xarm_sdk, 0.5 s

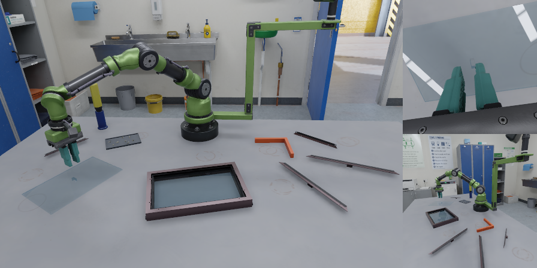R 406 -369 94, -1 0 -100, 89 -45 -1, 18. Camera 1145 189 581, -88 -14 -45, -14 99 -4
arm.set_servo_cartesian([406.1, -368.8, 94.2, -179.6, 0.2, 63.2])
arm.set_gripper_position(165)

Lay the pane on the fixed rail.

arm.set_servo_cartesian([399.1, -384.9, 32.4, -179.8, 0.2, 63.1])
